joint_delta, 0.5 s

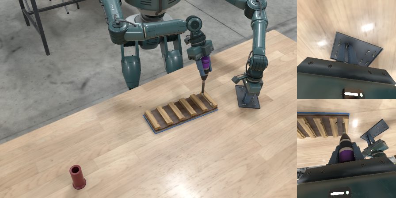R joints 79 2 -82 87 -125 80 -125, 499 120 162, 42 23 -88, -48 88 0, 36. L joints 80 39 -101 63 -89 71 -78, 566 313 15, 1 0 -100, -98 21 -1, 10. Torso joints 355. Base. Camera 1403 -338 949, -70 16 -70, 22 98 1

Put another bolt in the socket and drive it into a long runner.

R507480506453532510470464 L499500500499500499499501 B500500500
